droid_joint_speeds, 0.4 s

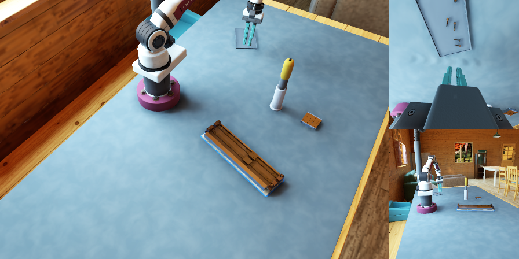R joints -72 56 70 -28 78 -49, 167 430 57, 2 -22 -98, 98 19 -2, 11. Camera 606 -670 946, -33 51 -80, 84 55 0

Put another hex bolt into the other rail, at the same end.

[-0.11, 0.27, -0.42, 0.27, -0.27, 0.04, 0.86]
